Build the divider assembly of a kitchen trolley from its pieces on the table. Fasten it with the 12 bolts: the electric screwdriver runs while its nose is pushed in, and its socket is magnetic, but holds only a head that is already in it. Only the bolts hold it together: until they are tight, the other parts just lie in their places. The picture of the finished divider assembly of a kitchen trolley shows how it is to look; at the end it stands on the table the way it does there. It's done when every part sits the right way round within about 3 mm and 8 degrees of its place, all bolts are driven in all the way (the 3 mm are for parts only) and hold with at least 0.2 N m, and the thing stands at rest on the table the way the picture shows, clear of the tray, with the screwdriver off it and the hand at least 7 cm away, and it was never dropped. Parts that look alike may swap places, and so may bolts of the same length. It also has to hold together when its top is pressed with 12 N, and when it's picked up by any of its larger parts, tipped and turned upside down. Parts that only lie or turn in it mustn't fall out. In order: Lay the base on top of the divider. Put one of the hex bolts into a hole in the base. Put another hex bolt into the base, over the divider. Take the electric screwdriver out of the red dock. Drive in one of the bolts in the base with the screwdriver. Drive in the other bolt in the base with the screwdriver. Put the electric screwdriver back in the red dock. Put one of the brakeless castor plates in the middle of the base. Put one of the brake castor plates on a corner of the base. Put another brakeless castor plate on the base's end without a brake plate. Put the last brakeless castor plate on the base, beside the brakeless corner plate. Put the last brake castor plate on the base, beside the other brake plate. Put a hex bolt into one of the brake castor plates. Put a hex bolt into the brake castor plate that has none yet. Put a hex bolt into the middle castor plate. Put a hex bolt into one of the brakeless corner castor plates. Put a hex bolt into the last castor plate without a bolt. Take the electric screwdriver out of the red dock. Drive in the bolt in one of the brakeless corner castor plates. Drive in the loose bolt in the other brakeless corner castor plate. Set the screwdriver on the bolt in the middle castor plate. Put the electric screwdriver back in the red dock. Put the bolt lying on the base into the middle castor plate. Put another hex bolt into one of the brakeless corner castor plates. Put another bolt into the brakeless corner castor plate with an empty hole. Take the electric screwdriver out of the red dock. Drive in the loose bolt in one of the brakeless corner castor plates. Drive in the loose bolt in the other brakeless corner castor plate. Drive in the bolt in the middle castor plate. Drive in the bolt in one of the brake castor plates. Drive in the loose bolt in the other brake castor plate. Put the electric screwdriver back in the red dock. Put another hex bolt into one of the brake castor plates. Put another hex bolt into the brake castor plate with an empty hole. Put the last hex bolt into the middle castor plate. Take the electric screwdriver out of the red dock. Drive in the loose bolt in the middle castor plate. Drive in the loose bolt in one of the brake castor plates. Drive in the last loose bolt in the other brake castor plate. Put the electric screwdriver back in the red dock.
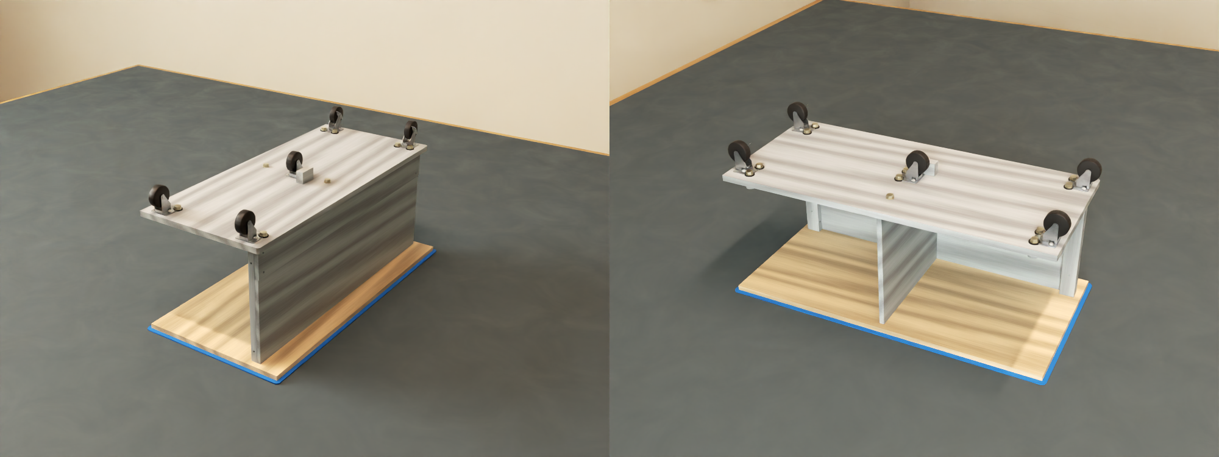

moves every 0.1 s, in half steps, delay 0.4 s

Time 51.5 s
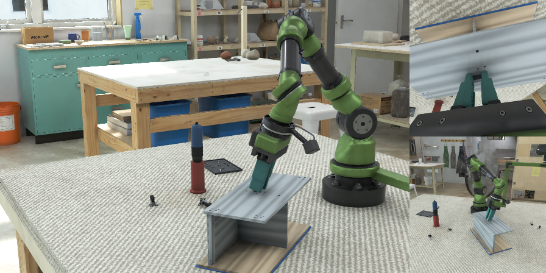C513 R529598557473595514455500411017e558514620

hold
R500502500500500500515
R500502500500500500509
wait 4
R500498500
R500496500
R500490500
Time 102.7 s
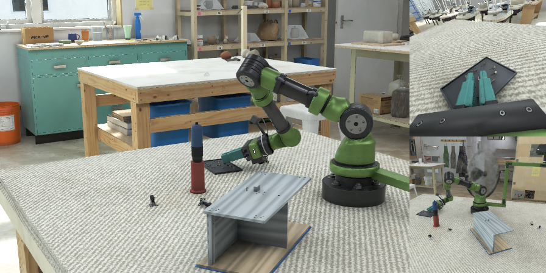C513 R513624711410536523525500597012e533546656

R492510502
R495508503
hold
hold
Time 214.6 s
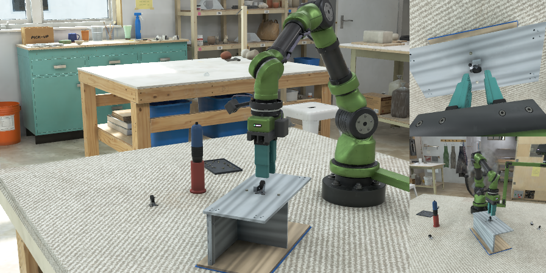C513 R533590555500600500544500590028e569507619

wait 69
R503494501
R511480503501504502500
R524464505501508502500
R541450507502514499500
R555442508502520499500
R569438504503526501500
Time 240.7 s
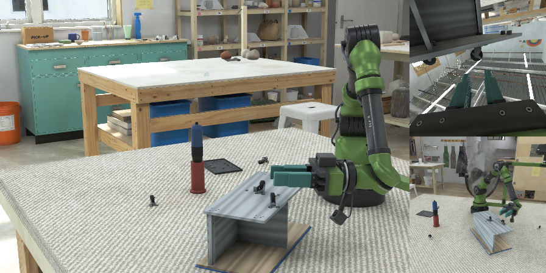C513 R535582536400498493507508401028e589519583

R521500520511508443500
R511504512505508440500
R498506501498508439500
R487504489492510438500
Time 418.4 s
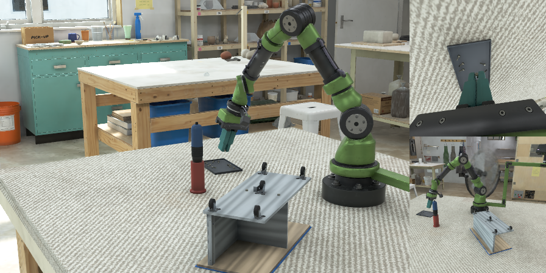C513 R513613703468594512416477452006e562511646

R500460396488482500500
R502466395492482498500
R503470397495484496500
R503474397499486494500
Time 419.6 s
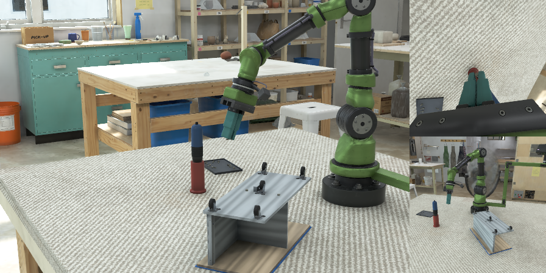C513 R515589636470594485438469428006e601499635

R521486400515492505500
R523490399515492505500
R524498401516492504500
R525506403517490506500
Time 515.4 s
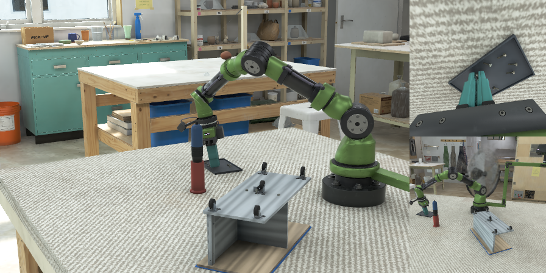C513 R507628705517598498511500599006e537536649

R512432429479446524500
R514434420479442524500
R515440413481438520500
R518446407485438518500
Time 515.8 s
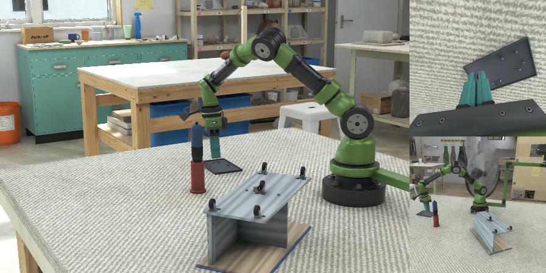C513 R508618697506599491487510599006e544526648

R521454403487440517500
R520462401491440517500
R521466400495442515500
R521470400498444513500
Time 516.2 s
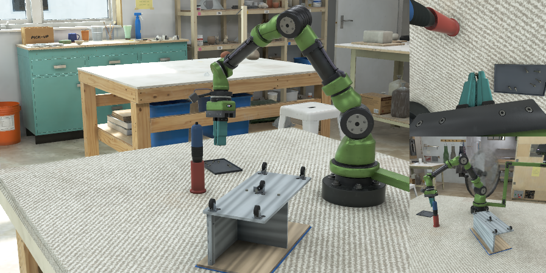C513 R511604679496598478443516581006e560512644

R521472403500446512500
R521474403504448511500
R521476403507450512500
R520476401509452511500
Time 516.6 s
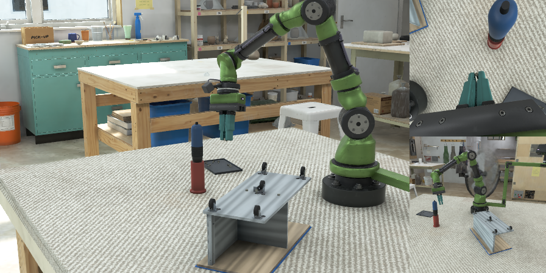C513 R515595658495596471412510547006e575504639

R520476401510454513500
R519478404512456514500
R519480404514456513500
R519482404516456512500
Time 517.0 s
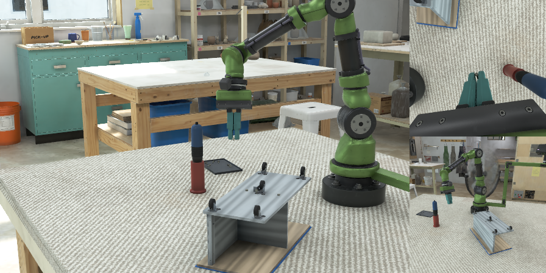C513 R520590636497597474400500510006e588500635

R518488402516454512500
R517494401517454513500
R518502402519452512500
R520512406520450511500
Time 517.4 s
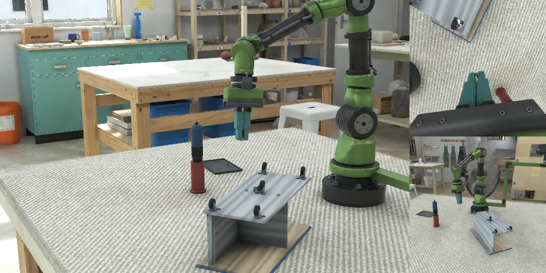C513 R524585614495599484404491475006e598499633

R518526414521450509500
R515536425520452507500
R512542440516458504500
R509540456513466502500
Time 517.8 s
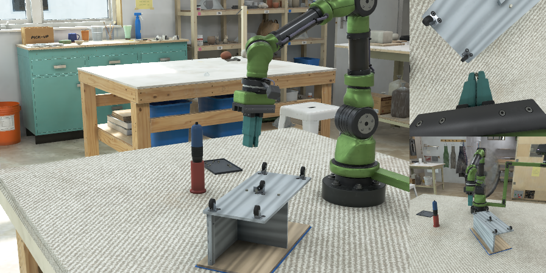C513 R528584593490599496420489440006e598499631

R508534470509474500500
R505528481504482500500
R502520492502492499500
R502514499
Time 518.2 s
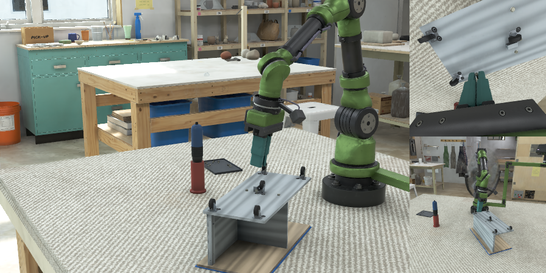C513 R531592578485599506446497416006e589500624

R500508500500500500500
R500504500
hold
R500502500500500500514
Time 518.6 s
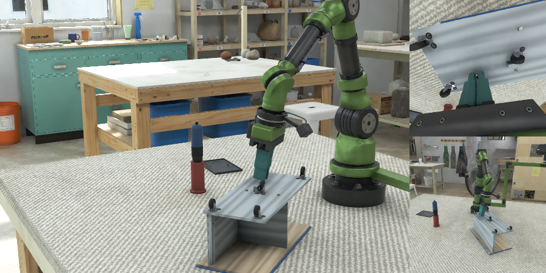C513 R532598574485599508455500410006e585502620

R500502500500500500506
hold
hold
R500500500
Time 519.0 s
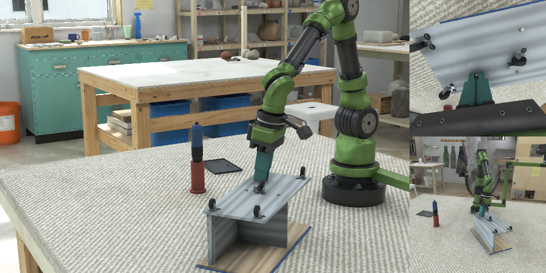C513 R532599574485599508455500410006e584502620

hold
hold
hold
hold
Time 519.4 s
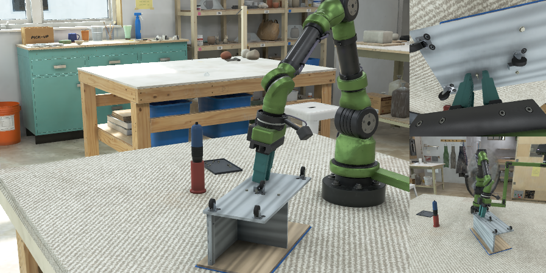C513 R532599574485599508455500410016e584502620

hold
hold
hold
hold
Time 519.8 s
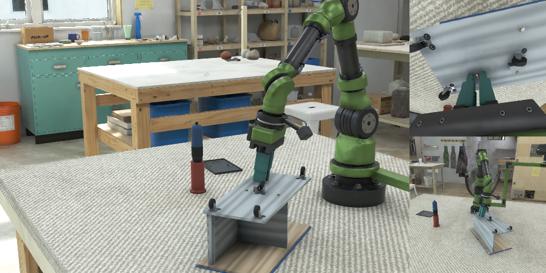C513 R532599574485599508455500410012e584502620

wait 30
R500498500508500514500
R502494499519498537500
R502492499524496551500
R502492499525498555500
R501492497525498555500
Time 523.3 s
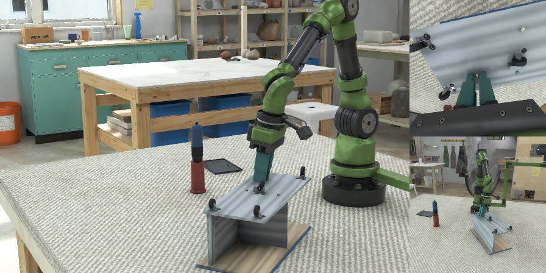C513 R532599574485599508455500410012e584502620

R499492498525498555500
R499494498526498557500
R501494497524498558500
R502496496523498556500
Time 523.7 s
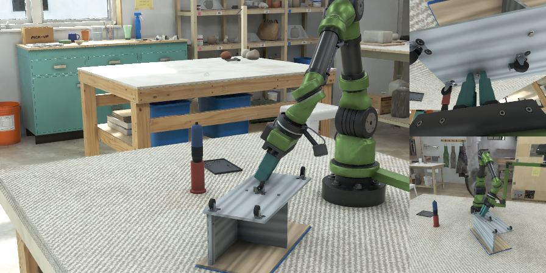C513 R532598574453585523457501410012e588502616

R503498498525498555500
R503500498519500542500
R502502499508500518500
hold
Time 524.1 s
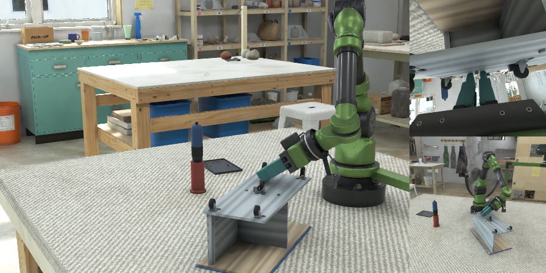C513 R532596574423552536458500409012e587507602

hold
hold
hold
hold
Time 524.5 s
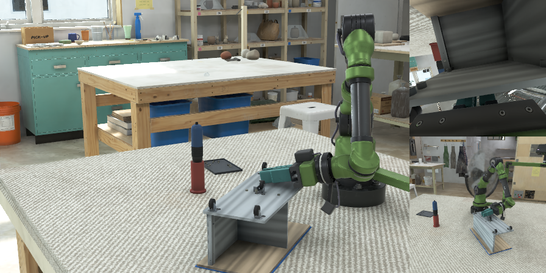C513 R533596573411522541458500409012e588515587

R500500500500500500488
hold
hold
hold
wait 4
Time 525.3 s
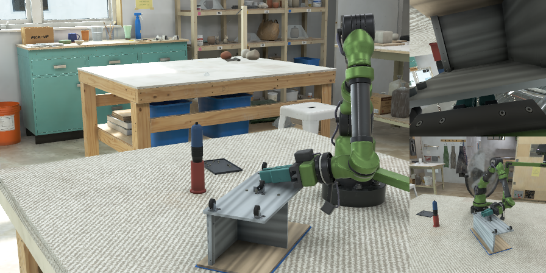C513 R533596573411523541458500409007e588515587

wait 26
R500498500
R500494500
R500488500
R500480500501500497500
R503468501502498487500
R504458500507496475500
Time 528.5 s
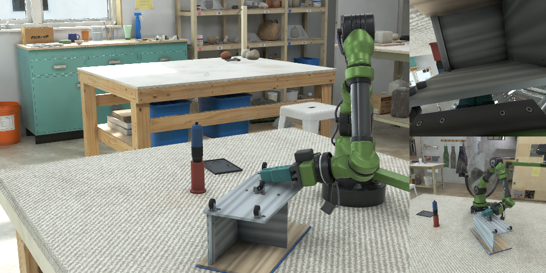C513 R533596573411523540458500409006e588515588

R508448502510494462500
R515446505514490453500
R521456509517484449500
R527470510519478445500
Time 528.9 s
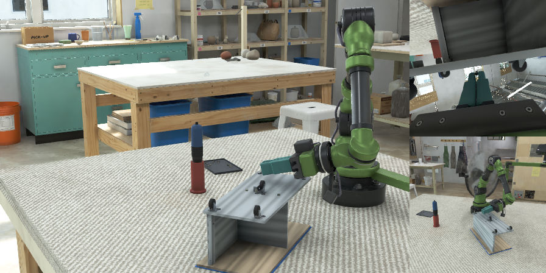C513 R533590573413528540460504409006e589511593

R531484510518474443500
R530492508516470443500
R528496505512466445500
R526496501507462448500
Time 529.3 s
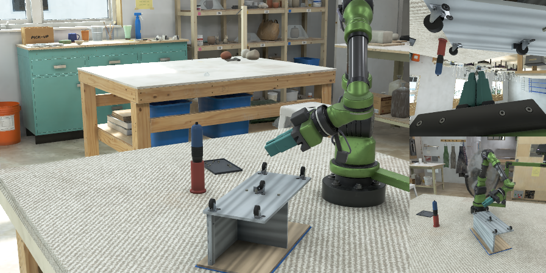C513 R537580575424554536475526407006e594502612

R521494497500462452500
R518496495497462454500
R515504494492462454500
R516516496490464455500
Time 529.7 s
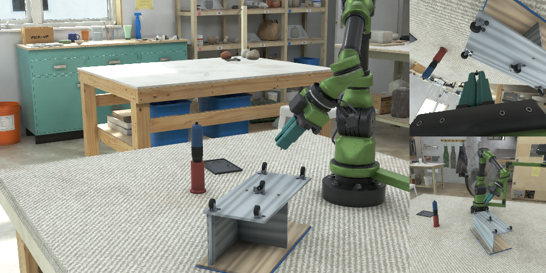C513 R544578576446580527512539409006e598499626

R516532500492466458500
R515544503494468462500
R516552507497472467500
R514550508499478473500
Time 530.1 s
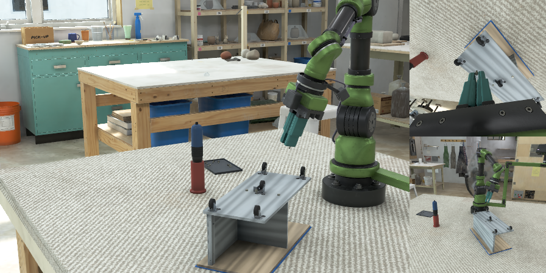C513 R548578575472595510549523416006e601499633

R509540508501486481500
R506526506501492490500
R504512502
hold
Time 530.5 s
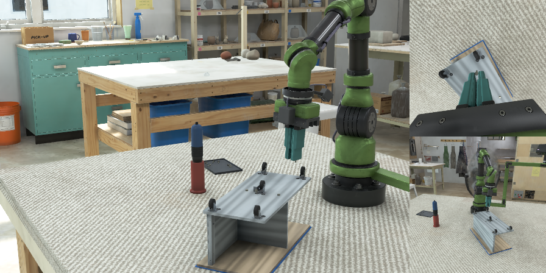C513 R551588576497600503571504429006e598499630

hold
hold
hold
R500500500
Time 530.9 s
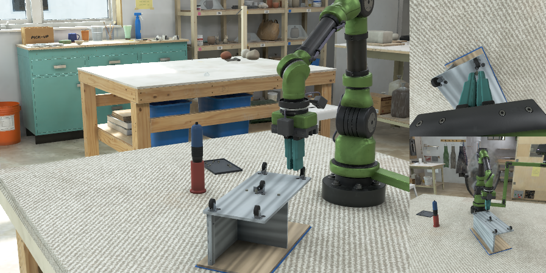C513 R552593577504600503574499433006e596500627

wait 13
R500504500501498497500
R500512500
R500514500500500500500
R500512500
R502510499
R503508501
R501506502
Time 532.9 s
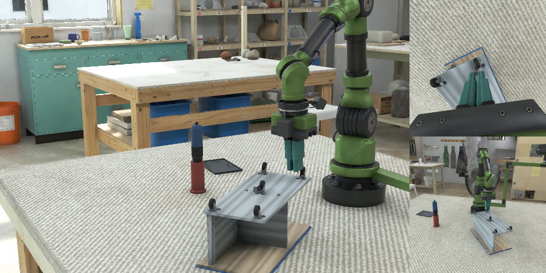C513 R552594576505600503575498434006e595500626

R500504500
hold
R500502500
hold
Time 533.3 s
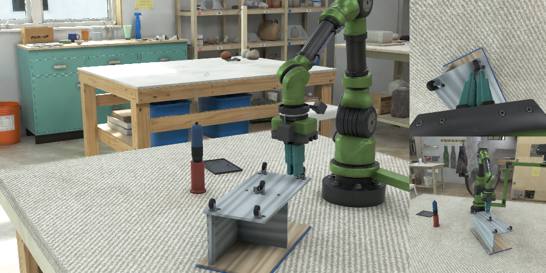C513 R553596577505600503575499434006e594500625

R500502500
R500504500
hold
hold
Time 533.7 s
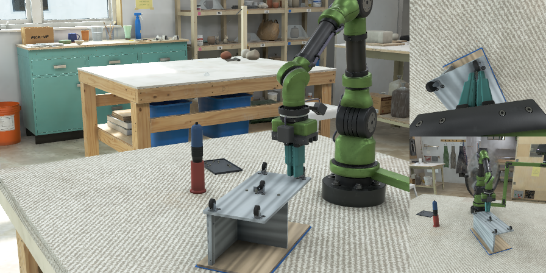C513 R553597577505600503575499434006e594500625

hold
hold
hold
hold
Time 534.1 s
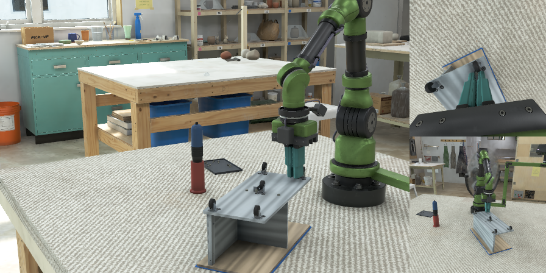C513 R553598577505600503575499434006e594500625

hold
R499502498
R499504498
R499504498
hold
R500502500
R500504500
hold
R498504501
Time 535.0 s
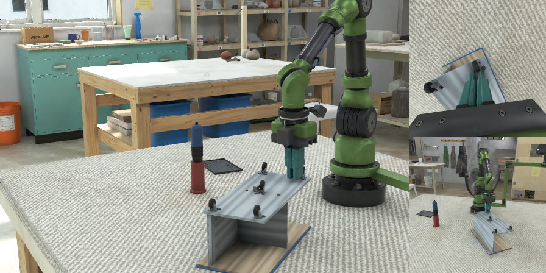C513 R552598576505600503575499434006e594500624

hold
hold
hold
hold
R500504500
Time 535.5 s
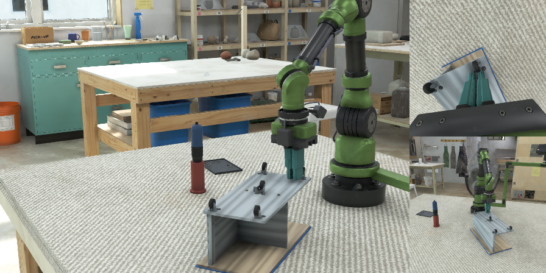C513 R552599576505600503575498434006e593500624

R501502502
R504502502
hold
R501502502
R499502503
R498502501
R497502499
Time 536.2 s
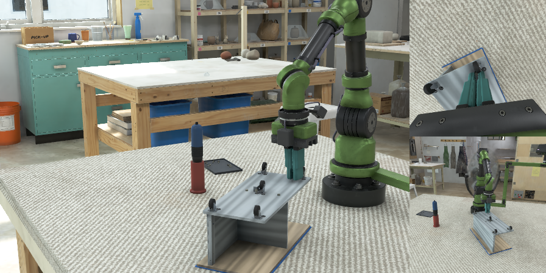C513 R552599577504600503575499434006e594500624

R499502498
R501502497
hold
R502502499
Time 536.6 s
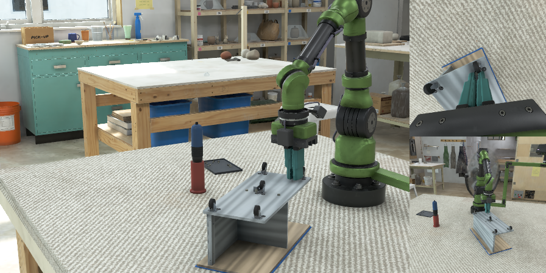C513 R552599577505600503575498434006e594500624

R503502501
hold
R501504502
hold
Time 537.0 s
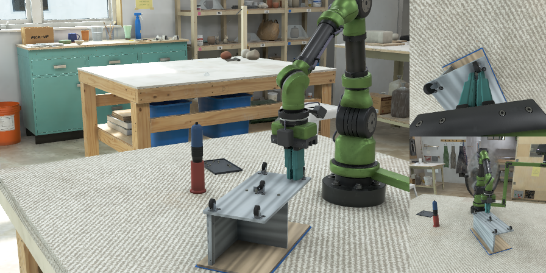C513 R552599577505600504575499434006e593500624

R498504501
R500504500
hold
hold
hold
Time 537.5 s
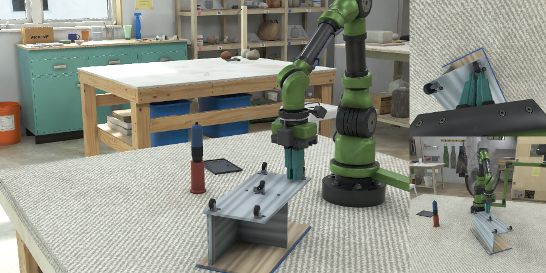C513 R552599577504600503575499434006e594500624

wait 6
R500502500
R500502500500500500514
R500502500500500500506
hold
hold
R500496500
R500492500
R499488498
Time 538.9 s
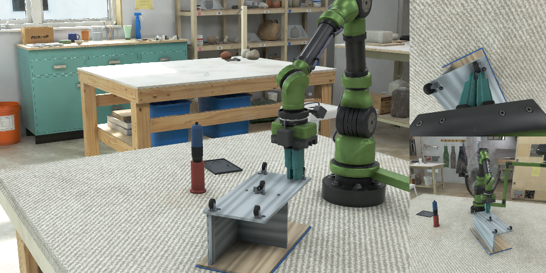C513 R552599577505600503575499434011e593500624

R499484498
R500478500
R501472502
R503476501
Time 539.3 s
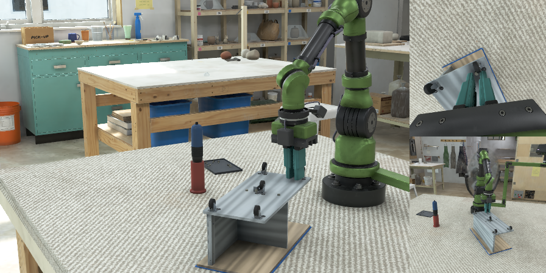C513 R552598577505600503575499434012e594500624

hold
hold
hold
hold
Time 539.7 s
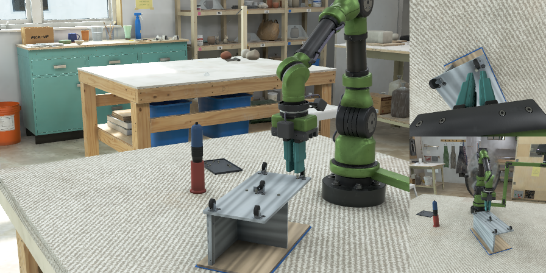C513 R552594577505600503575499434012e595500626

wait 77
R499496503500502500500
R495486512498508501500
R493472525499514503500
R492458542500524504500
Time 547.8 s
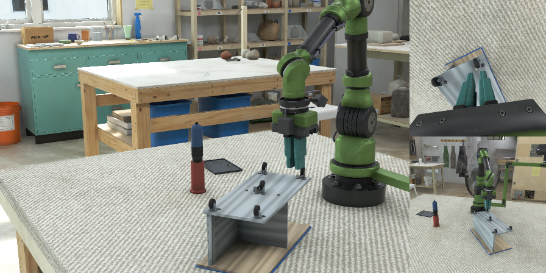C513 R553592577505600503575499434012e596499627

R489450557499534505500
R485448571501544506500
R481450584505552509500
R477460594510558513500
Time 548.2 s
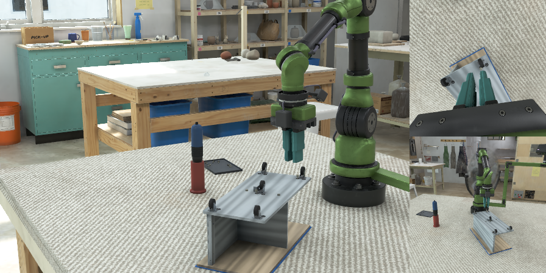C513 R552588581504600502569499428012e598499630

R475472597514562513500
R473484598519564512500
R473494598521566513500
R474502600524564514500
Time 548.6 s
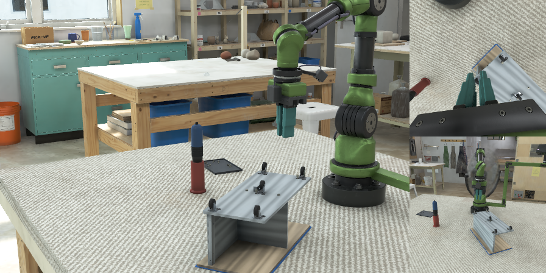C513 R548577597498600503540504408012e607500641

R472510601526564513500
R472516601529562514500
R472520601529560514500
R473522603529558514500
